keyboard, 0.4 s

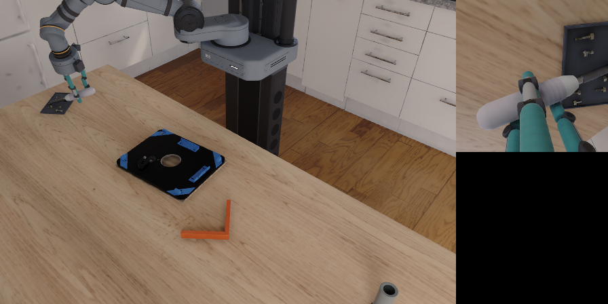R -589 844 1376, 3 98 20, -84 13 -52, 45. Base. Camera 1651, 0 64 77, 100 0 0

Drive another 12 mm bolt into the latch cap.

> d4 r2 x14
